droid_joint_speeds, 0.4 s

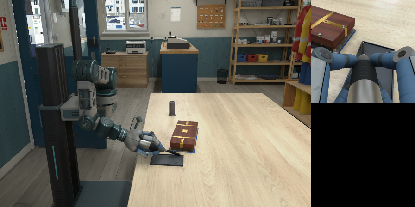R joints 53 44 64 122 -62 8 26, 426 -379 808, 89 8 -44, -20 -81 -55, 23, tips 0 -26 155, 28 0 156, 0 16 156, -15 0 156. Torso joints 578. Base. Camera 431 -1495 1374, -1 95 -30, 100 1 -1

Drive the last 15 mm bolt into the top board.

[-0.02, 0.04, 0.01, 0.01, -0.02, -0.01, -0.62, 0.95, 0.000, 0.000, 0.000, 0.000, 0.000, 0.000, 0.000, 0.000, 0.000, 0.000, 0.000, 0.000, 0.000, 0.000, 0.000, 0.000]
